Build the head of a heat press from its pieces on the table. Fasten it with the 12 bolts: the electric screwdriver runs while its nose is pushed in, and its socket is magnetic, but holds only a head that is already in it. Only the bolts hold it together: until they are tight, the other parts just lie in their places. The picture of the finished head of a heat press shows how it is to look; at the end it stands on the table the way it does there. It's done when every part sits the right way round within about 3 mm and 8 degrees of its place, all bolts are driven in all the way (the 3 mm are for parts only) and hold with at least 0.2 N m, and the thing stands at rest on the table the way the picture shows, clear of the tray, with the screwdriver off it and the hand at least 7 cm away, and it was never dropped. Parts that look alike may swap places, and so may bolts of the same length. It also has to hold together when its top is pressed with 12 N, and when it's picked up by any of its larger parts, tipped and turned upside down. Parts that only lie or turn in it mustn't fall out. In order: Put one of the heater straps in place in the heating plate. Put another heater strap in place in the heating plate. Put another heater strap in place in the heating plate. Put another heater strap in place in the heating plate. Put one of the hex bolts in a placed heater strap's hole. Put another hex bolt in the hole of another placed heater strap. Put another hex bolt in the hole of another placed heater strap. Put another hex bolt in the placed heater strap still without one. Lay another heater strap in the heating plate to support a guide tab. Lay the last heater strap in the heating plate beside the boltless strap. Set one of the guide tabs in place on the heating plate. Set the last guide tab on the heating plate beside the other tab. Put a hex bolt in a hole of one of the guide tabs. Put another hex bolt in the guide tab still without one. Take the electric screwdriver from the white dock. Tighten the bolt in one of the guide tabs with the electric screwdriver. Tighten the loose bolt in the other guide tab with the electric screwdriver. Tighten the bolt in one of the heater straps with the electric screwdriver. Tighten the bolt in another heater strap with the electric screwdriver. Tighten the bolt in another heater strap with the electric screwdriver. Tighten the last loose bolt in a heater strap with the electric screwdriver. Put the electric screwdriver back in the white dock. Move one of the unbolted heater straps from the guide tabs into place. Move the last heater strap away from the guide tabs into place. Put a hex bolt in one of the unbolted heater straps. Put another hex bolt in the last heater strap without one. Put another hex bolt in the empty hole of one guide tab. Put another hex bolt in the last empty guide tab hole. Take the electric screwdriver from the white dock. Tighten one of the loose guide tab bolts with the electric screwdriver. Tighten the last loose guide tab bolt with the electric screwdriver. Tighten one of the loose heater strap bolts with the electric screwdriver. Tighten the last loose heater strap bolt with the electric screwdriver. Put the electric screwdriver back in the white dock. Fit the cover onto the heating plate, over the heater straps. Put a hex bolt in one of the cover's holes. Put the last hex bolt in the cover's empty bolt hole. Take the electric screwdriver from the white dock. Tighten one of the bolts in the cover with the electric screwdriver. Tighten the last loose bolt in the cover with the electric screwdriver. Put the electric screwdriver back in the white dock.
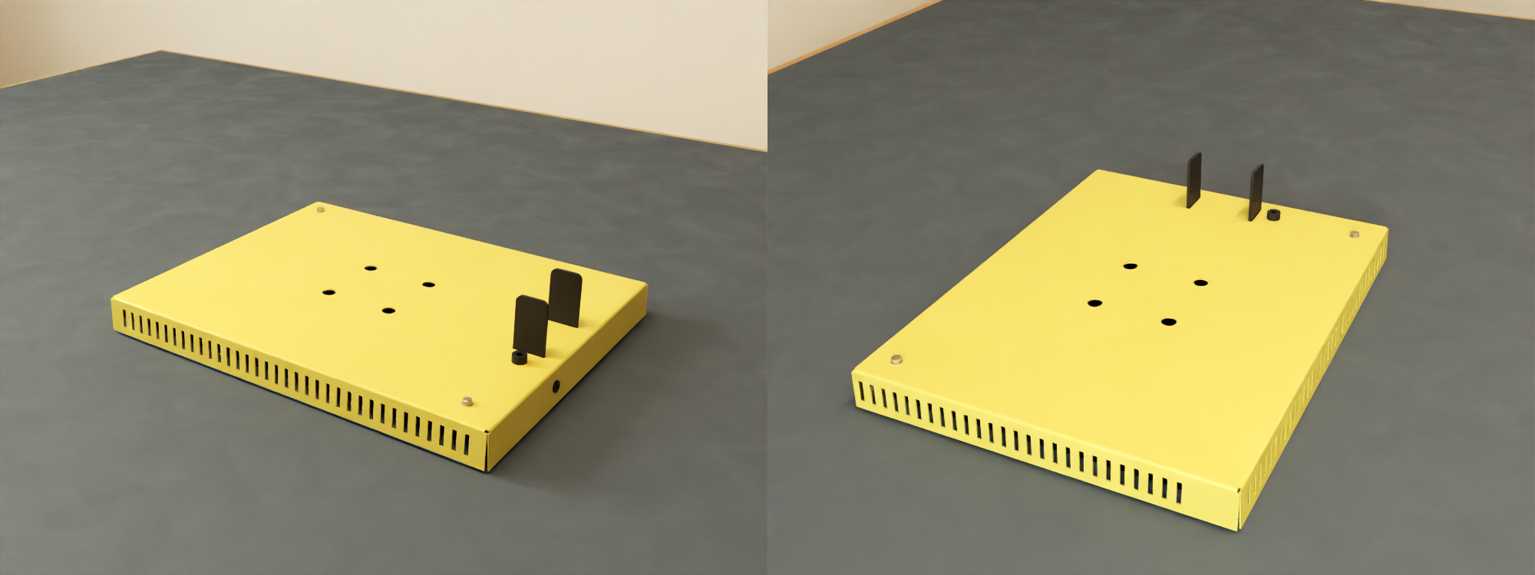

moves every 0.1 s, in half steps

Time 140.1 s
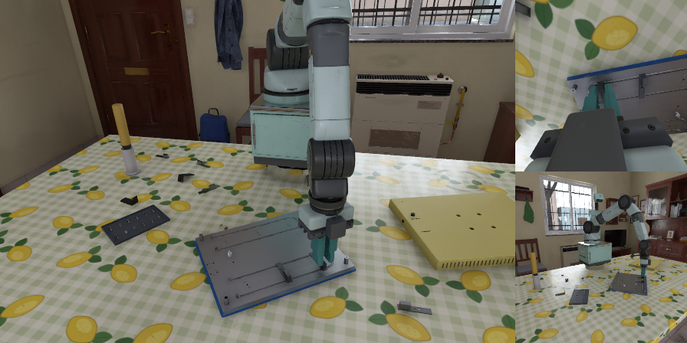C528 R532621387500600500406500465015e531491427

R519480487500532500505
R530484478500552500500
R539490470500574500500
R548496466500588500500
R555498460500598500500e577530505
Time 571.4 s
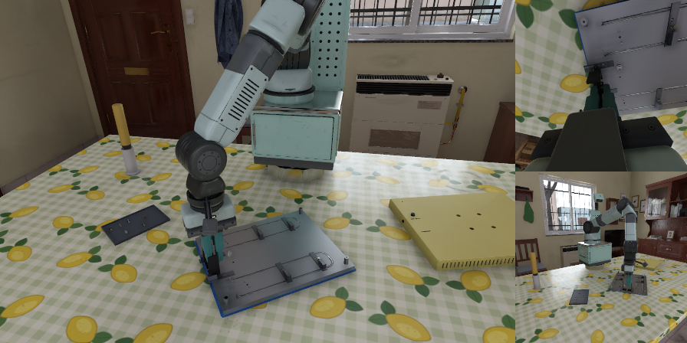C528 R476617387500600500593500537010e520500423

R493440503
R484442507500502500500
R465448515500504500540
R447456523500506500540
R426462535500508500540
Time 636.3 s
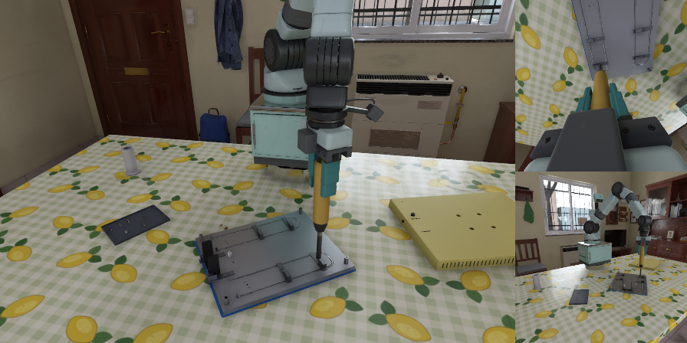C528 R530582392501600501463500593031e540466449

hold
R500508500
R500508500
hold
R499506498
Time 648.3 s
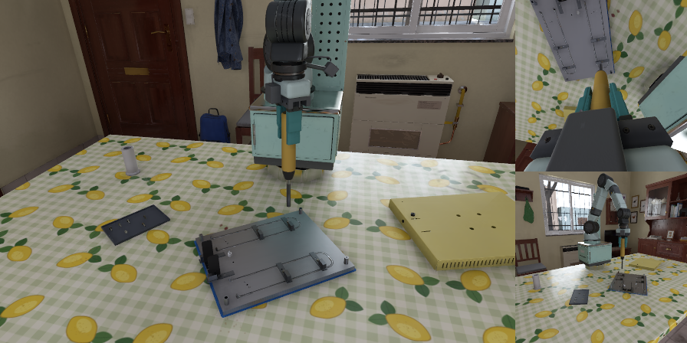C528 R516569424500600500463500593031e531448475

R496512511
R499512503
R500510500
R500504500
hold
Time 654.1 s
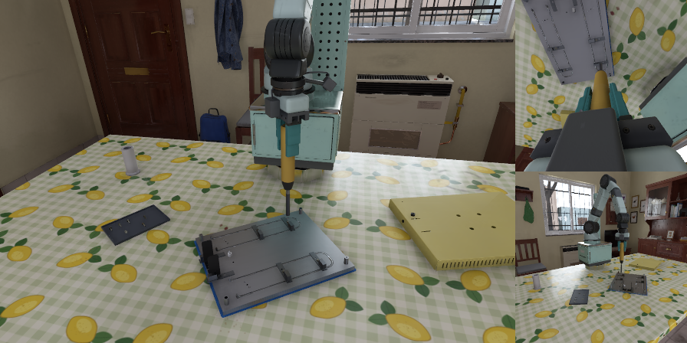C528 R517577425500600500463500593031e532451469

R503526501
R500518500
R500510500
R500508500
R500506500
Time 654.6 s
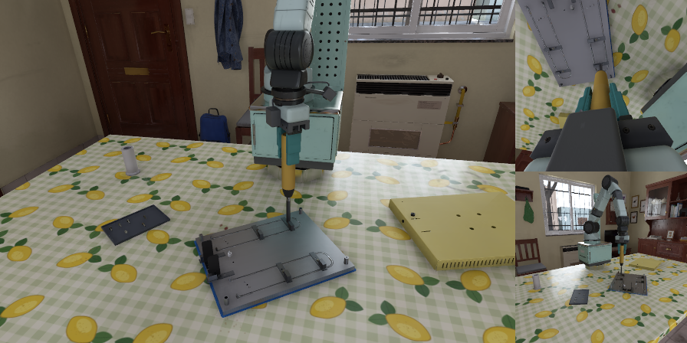C528 R517582425500600500463500593031e532453465

R500504500
R500504500
R501506502
R499506503
R498506501
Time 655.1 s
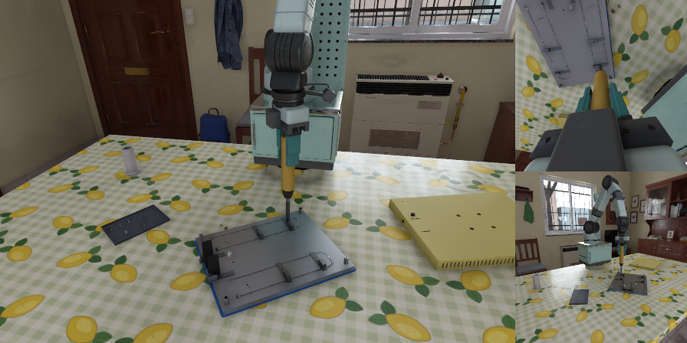C528 R516582425500600500463500593031e532454464

hold
hold
hold
hold
hold
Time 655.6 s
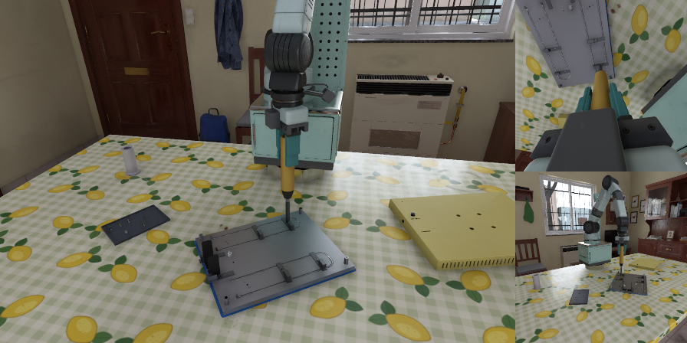C528 R516583425500600500463500593031e531454464

hold
R503504501
R503506501
R501508502
R500508500
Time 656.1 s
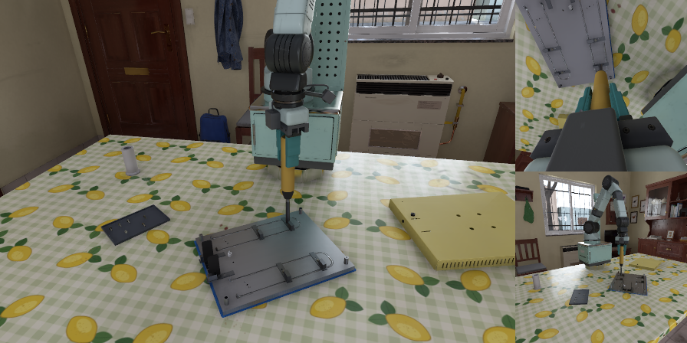C528 R516583425500600500463500593031e532454464

hold
hold
R501506502
R500508500
hold
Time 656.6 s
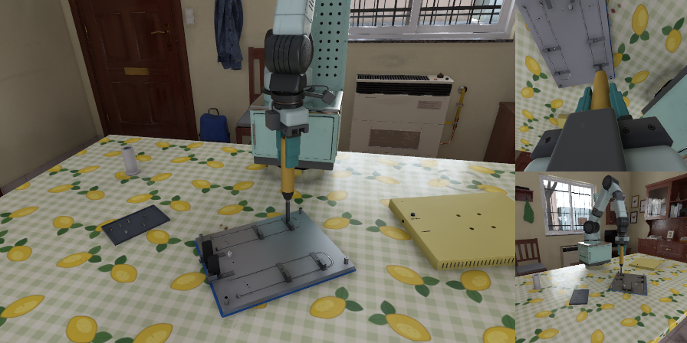C528 R516583425500600500463500593031e531454463

hold
hold
R501506502
hold
R500508500
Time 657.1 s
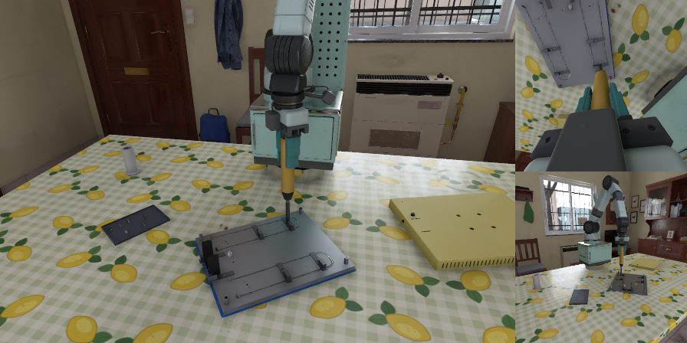C528 R516584425500600500463500593031e531454463

hold
hold
hold
R501508502
hold
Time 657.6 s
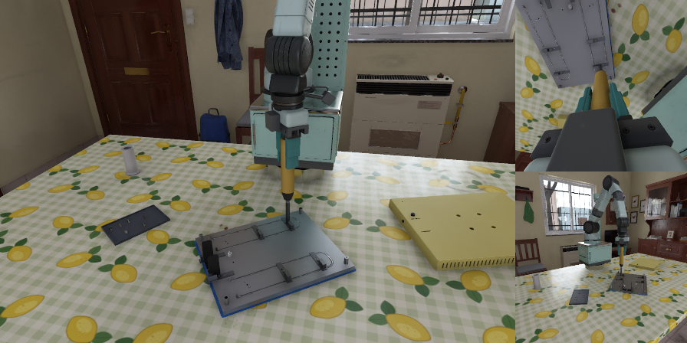C528 R516584425500600500463500593031e531454463

hold
hold
hold
hold
hold
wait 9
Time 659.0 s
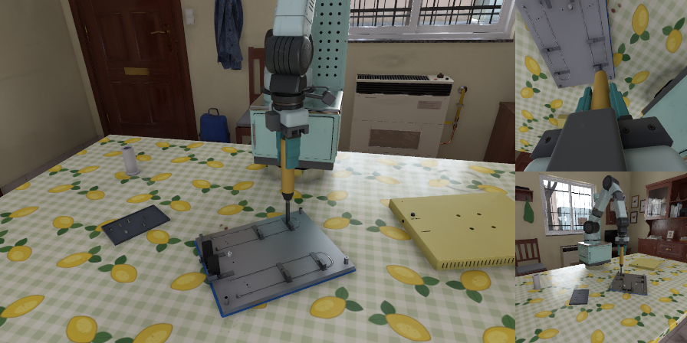C528 R516584425500600500463500593031e531454463

hold
R501504502
R501498502
R500488500
R497480499
R489468496
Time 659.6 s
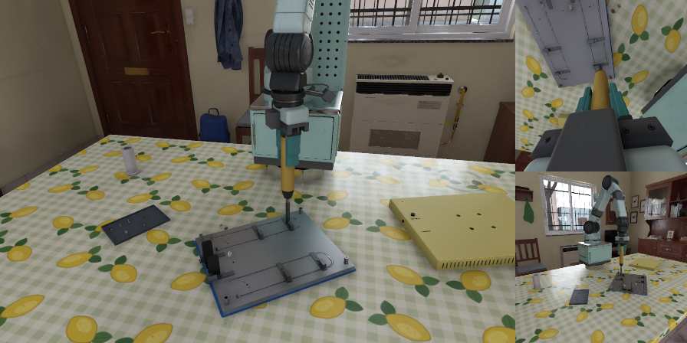C528 R516582425500600500463500593031e531453465

R476458491
R454456481
R440458474
R433462473
R436470474
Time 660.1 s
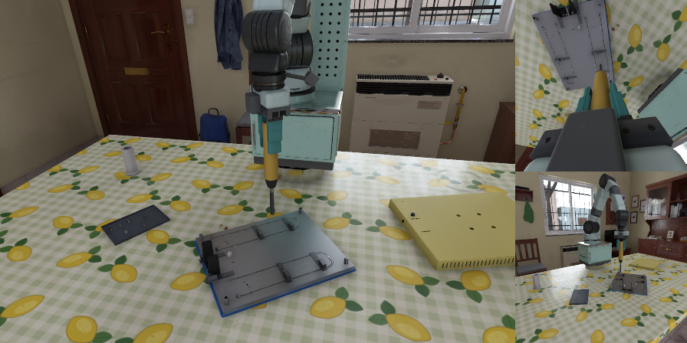C528 R507573421501600500463500593031e527451469

R450484481
R468498488
R487506495
R497508497
R500508500
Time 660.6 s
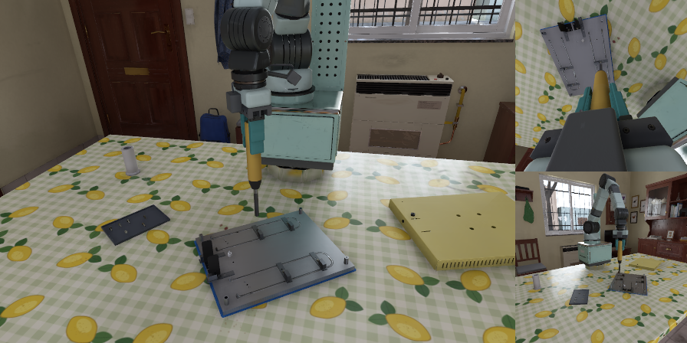C528 R498571418500600500463500593031e524452466

hold
hold
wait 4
R500500500
hold
hold
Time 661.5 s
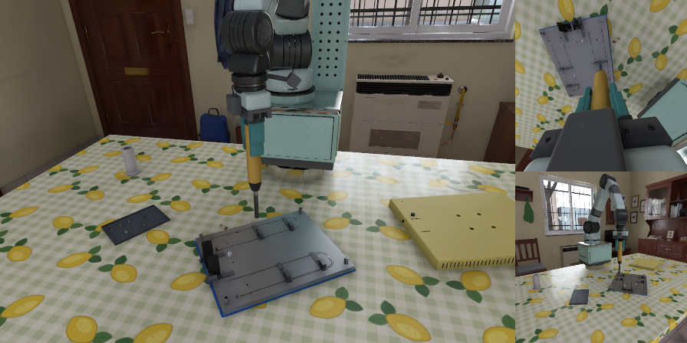C528 R497572418500600500463500593031e524453465

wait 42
R502508499
R502518499
R503530501
R502532499
R502530499
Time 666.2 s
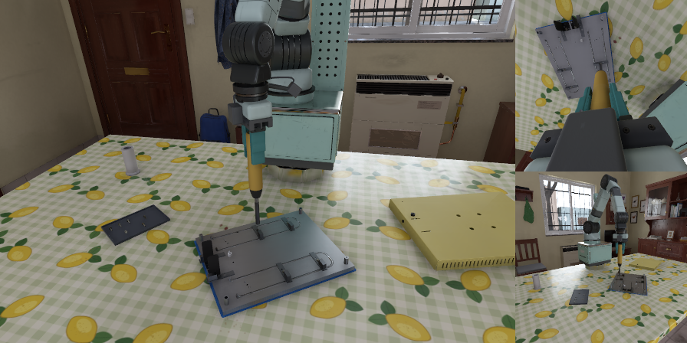C528 R498577418500600500463500593031e524455461

R500520500
R500512500
R500506500
R500504500
R498504501
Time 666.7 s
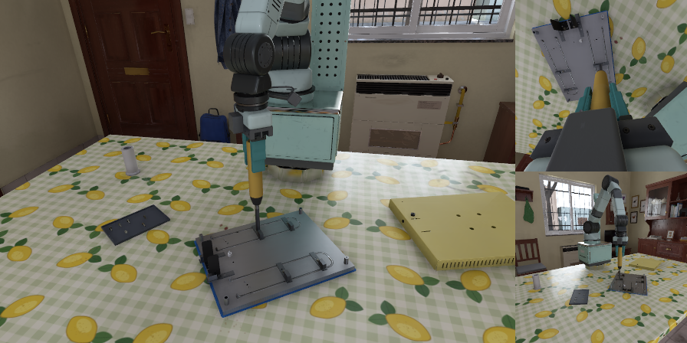C528 R498581418500600500463500593031e523457458

R500506500
R500508500
R501508502
R498508501
hold
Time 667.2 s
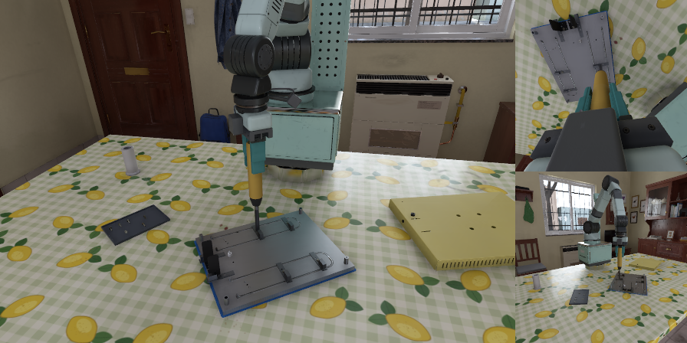C528 R498582418500600500463500593031e523457458

hold
hold
hold
hold
hold
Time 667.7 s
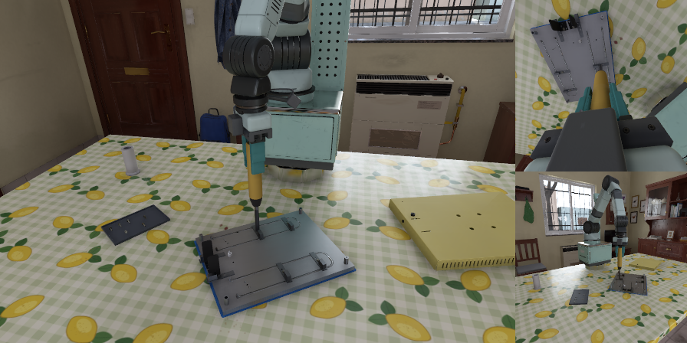C528 R498582418500600500463500593031e523457457

hold
R500506500
R500508500
R501508502
R501508502
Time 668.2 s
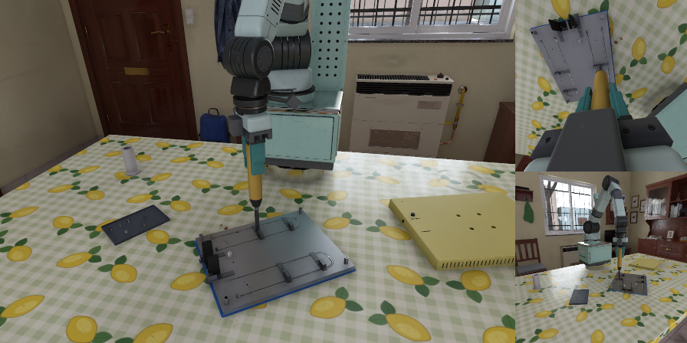C528 R498583418500600500463500593031e523457457

hold
R502508499
hold
hold
R501506502
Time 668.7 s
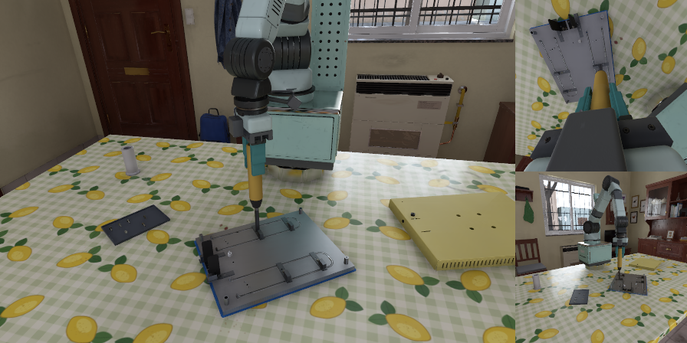C528 R498583418500600500463500593031e523458457

hold
R501508502
R500508500
hold
R500508500
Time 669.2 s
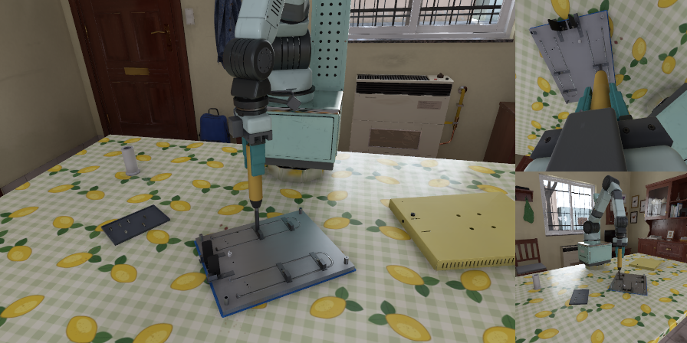C528 R498584418500600500463500593031e523458457

hold
hold
hold
hold
R500508500
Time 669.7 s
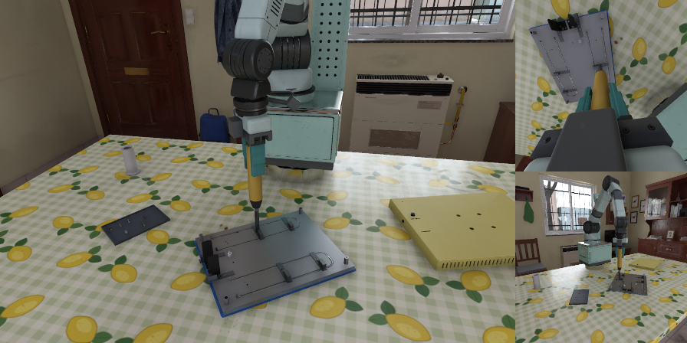C528 R498584418500600500463500593031e523458457

hold
hold
hold
hold
hold
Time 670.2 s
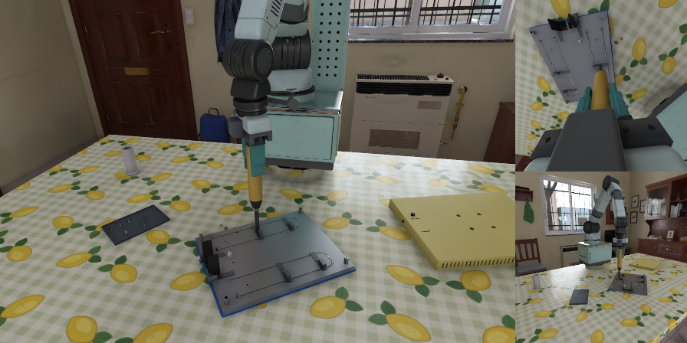C528 R498584418500600500462500593031e522458456

hold
hold
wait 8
R501504502
R500500500
R500490500
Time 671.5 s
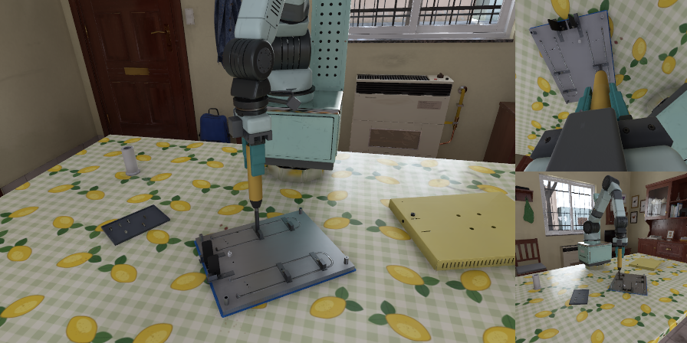C528 R498583418500600500463500593031e523458457

R500480500
R494474501500504500500
R481468502500510500500
R461470502500518500500
R444474501500526500500
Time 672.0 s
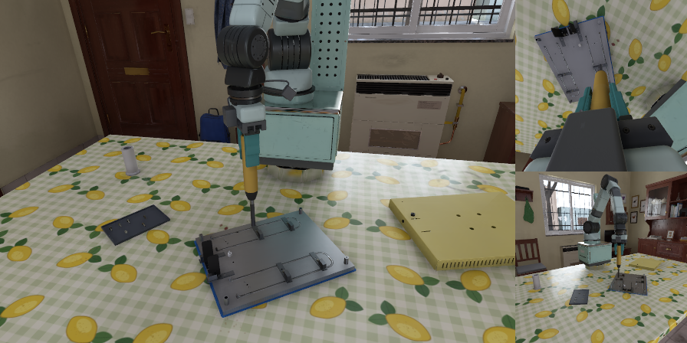C528 R494578418500600500469500595031e522455461

R423476504500532500500
R410478509500538500500
R404480514498542501500
R408482519501542502500
R408480523501542502500
